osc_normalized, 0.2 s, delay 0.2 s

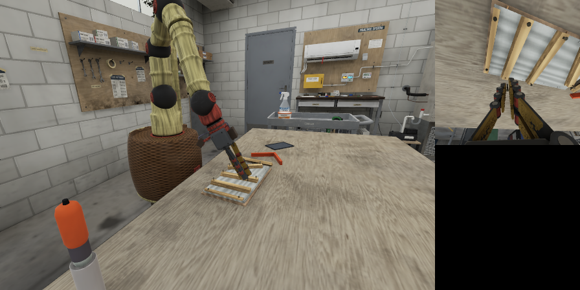R 524 -217 842, 46 12 -88, -26 97 0, 6. Base. Camera 712 -817 1141, -41 86 -29, 91 42 -3

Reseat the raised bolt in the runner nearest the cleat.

[0.008, 0.007, 0.004, -0.013, 0.145, -0.173, 0.91, 0.000, 0.000, 0.000]
